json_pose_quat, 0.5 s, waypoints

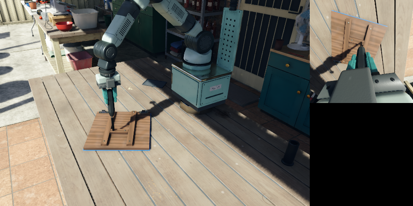R 521 26 196, 0 0 -100, 100 -9 0, 29. Camera 830 963 729, -43 -75 -49, -87 50 0
{"arm": {"position": [0.521, 0.026, 0.196], "rotation": [0.002, -0.740, -0.673, 0.000], "gripper": 0.029}}

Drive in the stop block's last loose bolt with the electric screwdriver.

{"arm": {"position": [0.521, 0.026, 0.193], "rotation": [0.001, -0.741, -0.671, -0.003], "gripper": 0.000}}
